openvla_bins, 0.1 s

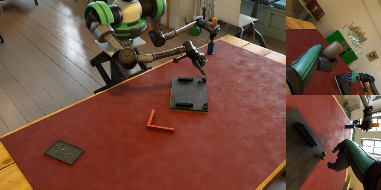R 352 -139 1720, 57 76 31, 8 -42 90, 25, tips 15 19 124, 15 74 126, 7 43 74, -10 40 66, -21 39 59. L 455 -419 1916, -29 53 -80, -96 -16 24, 0, tips 15 -44 122, 24 -46 124, 6 -46 122, -9 -35 69, -22 -35 67. Base. Camera 1720, 0 -82 -58

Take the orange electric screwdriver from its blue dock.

128 128 128 128 128 128 65 128 128 128 128 128 128 128 128 128 128 128 128 128 128 128 128 119 121 128 128 128 0 128 128 128 128 128 128 128 128 128 128 128 128 128 128 128 128 128 128
